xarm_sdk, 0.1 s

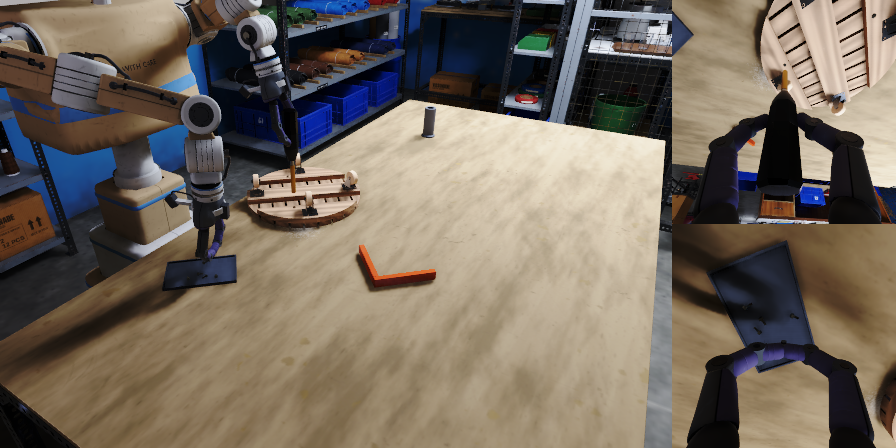R 474 -183 37, -10 0 -99, -36 93 4, 0, tips 0 -6 130, 0 5 131. L 486 91 214, 28 4 -96, -27 96 -3, 26, tips 0 20 145, 0 -22 146. Base. Camera 1130 -748 606, -45 73 -51, 85 52 0
right.set_servo_cartesian([473.5, -183.1, 37.5, 177.8, -5.3, -158.6])
right.set_gripper_position(0)
right.move_thumb(0.0, -6.3, 129.8)
right.move_index(0.0, 4.9, 130.5)
left.set_servo_cartesian([486.0, 91.5, 214.3, -178.0, 16.5, -164.0])
left.set_gripper_position(174)
left.move_thumb(0.0, 20.2, 144.6)
left.move_index(0.0, -22.1, 145.6)
base.move(0.0, 0.0, 0.0)

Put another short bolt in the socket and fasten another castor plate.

right.set_servo_cartesian([470.3, -187.0, 39.0, 176.8, -7.2, -176.5])
right.move_thumb(0.0, -1.3, 126.8)
right.move_index(0.0, -4.1, 125.5)
left.set_servo_cartesian([486.1, 91.4, 215.3, -178.0, 16.5, -164.1])
left.set_gripper_position(75)
left.move_thumb(0.0, -11.1, 128.0)
left.move_index(0.0, 23.4, 118.0)
